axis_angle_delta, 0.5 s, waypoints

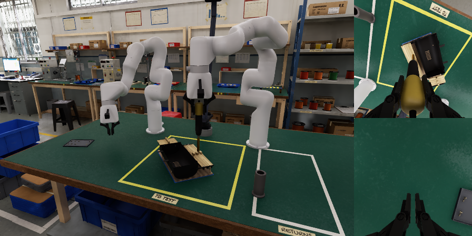R 333 -478 79, 30 22 -93, 56 -83 -2, 8. L 439 92 292, 0 0 -100, 34 -94 0, 35. Camera 1280 342 530, -88 -37 -30, -38 92 -2

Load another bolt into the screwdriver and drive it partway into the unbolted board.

right position: 1.3 -8.1 -0.8; rotation: -0.39 0.77 -0.51 30.3; gripper: 0.9
left position: 2.3 4.9 -1.7; rotation: 0.99 -0.11 0.09 0.4; gripper: 0.0
